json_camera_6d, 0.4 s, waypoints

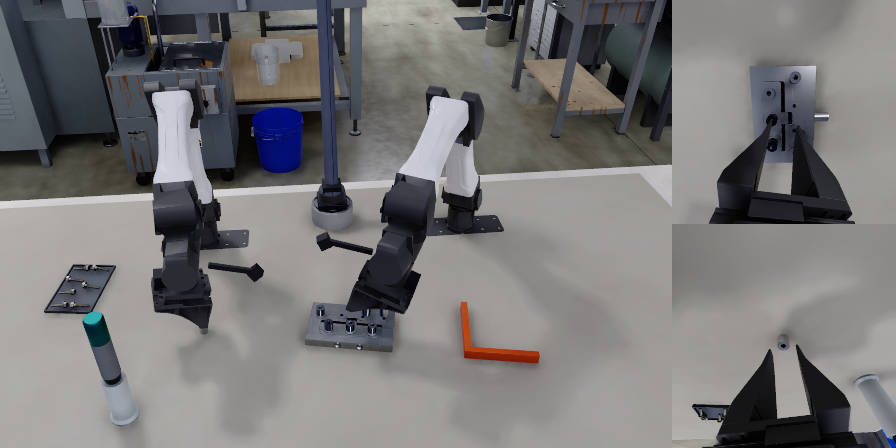R -252 177 1153, -17 84 52, 32 55 -77, 31. L 32 144 1133, -27 77 58, 33 -49 80, 31. Camera 847, -1 -81 -58
{"right": {"position": [-0.252, 0.177, 1.153], "rotation": [0.932, -0.033, 0.360, 0.318, 0.547, -0.774], "gripper": 0.031}, "left": {"position": [0.032, 0.144, 1.133], "rotation": [-0.905, -0.408, 0.120, 0.330, -0.494, 0.804], "gripper": 0.031}}

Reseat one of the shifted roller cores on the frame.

{"right": {"position": [-0.252, 0.177, 1.153], "rotation": [0.933, -0.033, 0.360, 0.318, 0.548, -0.774], "gripper": 0.031}, "left": {"position": [0.046, 0.131, 1.153], "rotation": [-0.818, -0.223, 0.531, 0.568, -0.461, 0.682], "gripper": 0.031}}
